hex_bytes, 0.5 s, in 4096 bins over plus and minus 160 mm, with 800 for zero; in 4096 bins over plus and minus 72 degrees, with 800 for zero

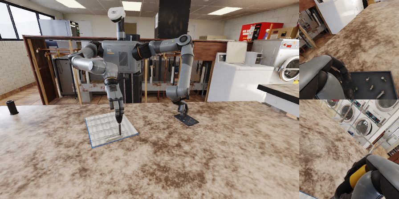R -146 323 614, 4 100 -4, 34 -5 -94, 26, tips 17 27 123, 26 70 124, 6 70 123, -14 42 56. L 250 463 839, 19 97 -18, -50 -6 -86, 1, tips 17 -34 107, 25 -59 109, 6 -44 75, -13 -40 67. Base. Camera 1245, 1 38 92, 100 -2 0

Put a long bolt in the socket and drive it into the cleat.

801807814800800800E1E8008008008008047F4800801800800800800800800800800800800FBA800800800800800800800800800800800800800800800
